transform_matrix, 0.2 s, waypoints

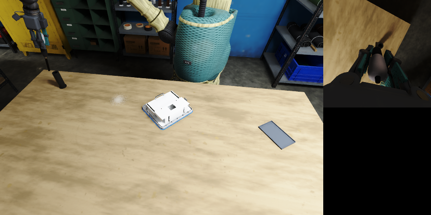R 778 -598 314, 11 -18 -98, -87 -49 -1, 32. Base. Camera 1216 382 750, -59 -34 -73, -50 87 -1
matrix: 0.478 -0.871 0.109 0.778 -0.854 -0.490 -0.176 -0.598 0.206 -0.009 -0.978 0.314; gripper: 0.032
base: 0.000 0.000 0.000

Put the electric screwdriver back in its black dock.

matrix: 0.424 -0.905 0.026 0.776 -0.902 -0.424 -0.074 -0.621 0.078 0.008 -0.997 0.314; gripper: 0.000
